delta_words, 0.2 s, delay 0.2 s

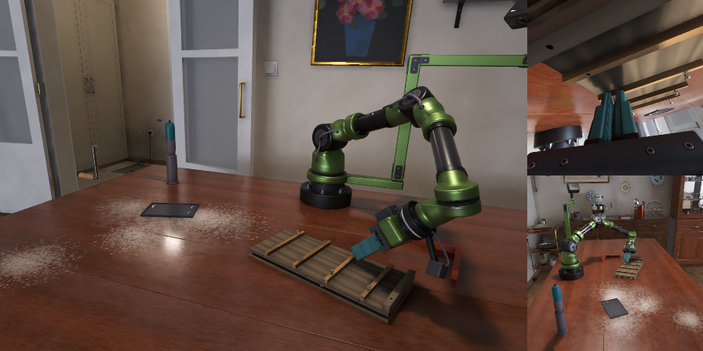R 212 326 594, -49 72 49, -78 -10 -62, 6. Camera 371, 1 27 96, 100 -3 0

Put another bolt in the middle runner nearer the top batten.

R up 3 close 6
